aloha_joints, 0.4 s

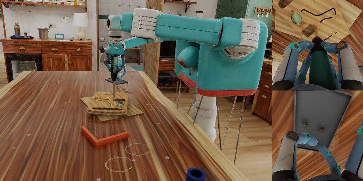R joints 33 83 -45 93 -93 74 15, 410 -519 795, 0 3 -100, -100 -3 0, 7, tips 0 -10 111, 96 0 109, 0 10 111, -92 0 112. L joints 99 15 -76 73 -85 84 79, 452 -70 944, 2 -7 -100, 100 3 2, 21, tips 0 18 122, 17 0 122, 0 -17 122, -17 0 122. Torso joints 398. Base. Camera 477 953 1166, -12 -95 -30, -99 12 5
[1.720, 0.253, -1.323, 1.267, -1.476, 1.474, 1.381, 0.16, 0.000, 0.018, 0.122, 0.017, 0.000, 0.122, 0.000, -0.017, 0.122, -0.017, 0.000, 0.122, 0.575, 1.442, -0.779, 1.619, -1.630, 1.295, 0.260, 0.06, 0.000, -0.010, 0.111, 0.096, 0.000, 0.109, 0.000, 0.010, 0.111, -0.092, 0.000, 0.112, 0.398, 0.000, 0.000, 0.000]

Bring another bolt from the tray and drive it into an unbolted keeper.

[1.716, 0.251, -1.327, 1.265, -1.479, 1.472, 1.380, 0.04, 0.001, -0.008, 0.105, -0.017, 0.001, 0.098, 0.006, 0.017, 0.097, 0.021, 0.000, 0.086, 0.576, 1.442, -0.780, 1.618, -1.631, 1.296, 0.260, 0.06, 0.000, -0.010, 0.111, 0.095, 0.000, 0.109, 0.000, 0.010, 0.111, -0.096, 0.000, 0.109, 0.398, 0.000, 0.000, 0.000]
